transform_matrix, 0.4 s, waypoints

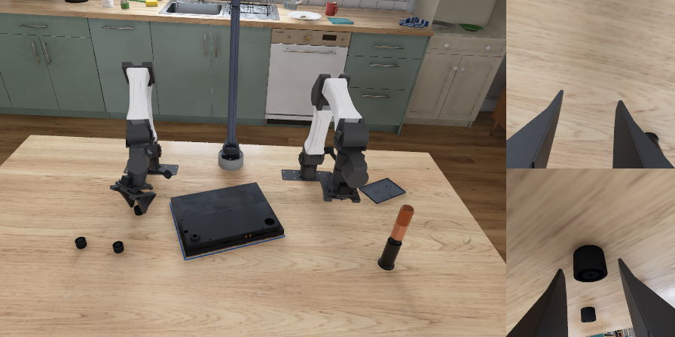R 305 -285 25, 41 -23 -88, 50 87 0, 51. L 331 330 126, 0 0 -100, 0 100 0, 50. Camera 1206 47 850, -81 3 -58, 0 100 5
right matrix: -0.766 0.499 0.407 0.305 0.440 0.867 -0.235 -0.285 -0.469 -0.001 -0.883 0.025; gripper: 0.051
left matrix: -1.000 -0.003 0.001 0.331 -0.003 1.000 0.001 0.330 -0.001 0.001 -1.000 0.126; gripper: 0.050

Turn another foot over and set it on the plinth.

right matrix: -0.765 0.500 0.406 0.304 0.442 0.866 -0.234 -0.285 -0.469 0.000 -0.883 0.024; gripper: 0.025
left matrix: -1.000 -0.003 0.001 0.331 -0.003 1.000 0.000 0.330 -0.001 0.000 -1.000 0.126
